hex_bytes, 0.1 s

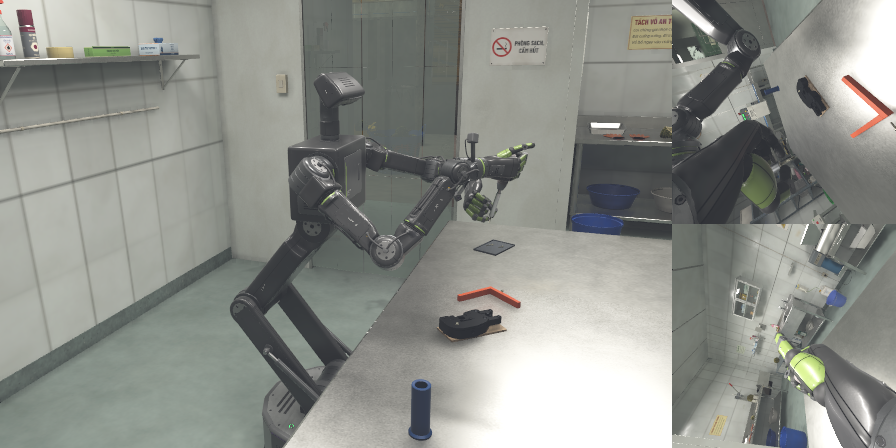R 517 295 1627, 53 -24 81, 84 23 -49, 0, tips 66 95 80, 22 47 77, 5 45 76, -12 44 75, -29 47 75. L 465 502 1636, 65 48 -58, 72 -15 68, 4, tips 17 -34 106, 18 -61 108, 7 -44 73, -10 -41 64, -22 -40 58. Base. Camera 749, -1 30 95, 100 2 0

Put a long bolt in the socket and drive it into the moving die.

800800800800800800FFF8008008008008008008008008008008008008008008008147FF790800800800F76800800800800800800800800800800800800800800800800800800
